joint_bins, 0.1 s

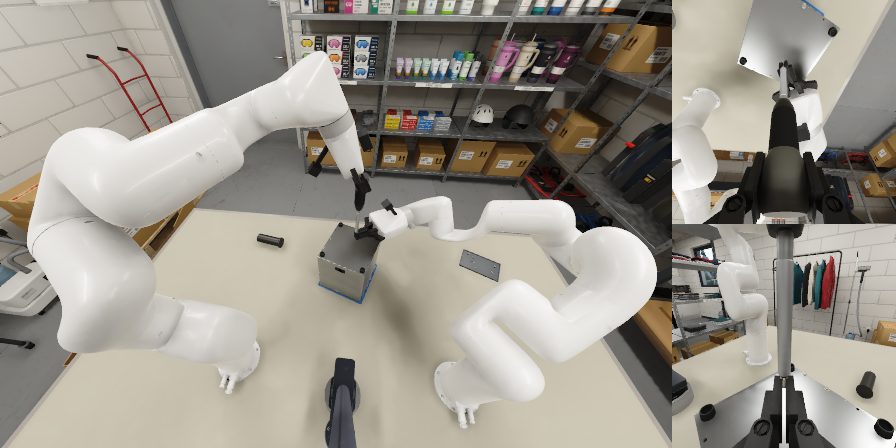R joints -54 52 76 123 41 66 -122, 407 -22 1013, -50 87 -4, 87 50 0, 3. L joints 4 -14 27 97 26 80 127, 398 -4 1226, 6 -42 -91, 99 14 0, 34. Camera -81 9 1568, 68 8 -73, 11 -99 0

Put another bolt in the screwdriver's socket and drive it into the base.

128 128 128 128 128 128 128 12 128 128 128 127 128 129 128 57
